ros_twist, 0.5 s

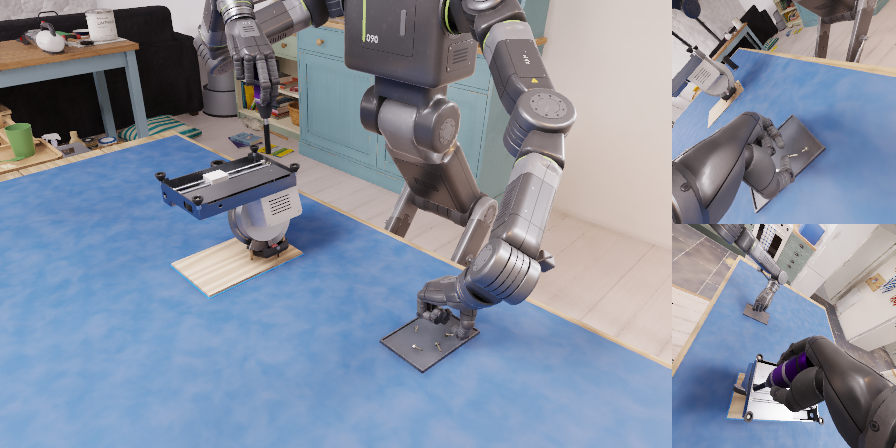R 425 -3 327, -3 1 -100, 34 94 0, 28, tips 17 27 125, 24 70 125, 5 70 125, -10 43 56, -22 42 51. L 419 457 18, -2 -4 -100, 28 96 -4, 4, tips 17 -33 106, 18 -61 108, 6 -43 74, -10 -40 66, -22 -39 59. Base. Camera 1058 834 621, -62 -62 -49, -71 70 0

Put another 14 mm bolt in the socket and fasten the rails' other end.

right_twist: {linear: {x: 0.000, y: 0.000, z: 0.000}, angular: {x: 0.00, y: 0.00, z: 0.00}}
right_gripper: {position: 0.013}
right_thumb: {thumb_x: 0.000, thumb_y: 0.000, thumb_z: 0.000}
right_index: {index_x: 0.000, index_y: 0.000, index_z: 0.000}
right_middle: {middle_x: 0.000, middle_y: 0.000, middle_z: 0.000}
right_ring: {ring_x: 0.000, ring_y: 0.000, ring_z: 0.000}
right_little: {little_x: 0.000, little_y: 0.000, little_z: 0.000}
left_twist: {linear: {x: -0.002, y: 0.002, z: -0.032}, angular: {x: 0.01, y: 0.00, z: 0.02}}
left_gripper: {position: 0.004}
left_thumb: {thumb_x: 0.000, thumb_y: 0.000, thumb_z: 0.000}
left_index: {index_x: 0.000, index_y: 0.000, index_z: 0.000}
left_middle: {middle_x: 0.000, middle_y: 0.000, middle_z: 0.000}
left_ring: {ring_x: 0.000, ring_y: 0.000, ring_z: 0.000}
left_little: {little_x: 0.000, little_y: 0.000, little_z: 0.000}
cmd_vel: {linear: {x: 0.000, y: 0.000}, angular: {z: 0.000}}
